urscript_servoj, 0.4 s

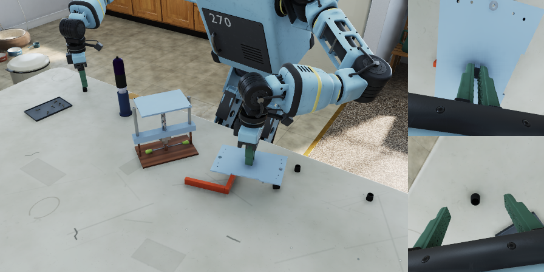R joints 79 74 -73 96 79 -75 51, 441 -484 56, 0 0 -100, 50 86 0, 82. L joints 75 58 -55 103 71 -95 151, 479 355 108, -1 0 -100, 92 39 -1, 8. Torso joints 435. Base. Camera 1160 797 762, -61 -54 -58, -66 75 -1
servoj([1.3788, 1.2978, -1.2773, 1.6697, 1.3873, -1.3039, 0.8977]) # right
rq_move(65) # right
servoj([1.3043, 1.0133, -0.9633, 1.7971, 1.2449, -1.6576, 2.6319]) # left
rq_move(238) # left
set_torso([0.435])
set_base([0.000, 0.000, 0.0000])

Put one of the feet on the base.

servoj([1.3521, 1.2811, -1.2863, 1.6417, 1.3681, -1.2669, 0.8917]) # right
rq_move(149) # right
servoj([1.3070, 1.0139, -0.9617, 1.8004, 1.2470, -1.6625, 2.6346]) # left
rq_move(255) # left
